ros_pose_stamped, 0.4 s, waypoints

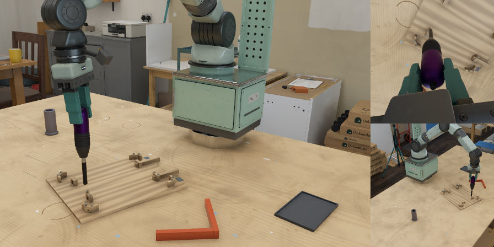R 562 -37 221, -4 8 -100, -93 -38 1, 34. Camera 1094 614 485, -78 -53 -33, -57 82 2
pose: {position: {x: 0.5624, y: -0.0373, z: 0.2212}, orientation: {x: -0.829, y: 0.557, z: 0.040, w: 0.022}}
gripper: {position: 0.0344}

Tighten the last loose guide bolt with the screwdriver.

pose: {position: {x: 0.5614, y: -0.0300, z: 0.2097}, orientation: {x: -0.829, y: 0.558, z: 0.038, w: 0.023}}
gripper: {position: 0.0000}
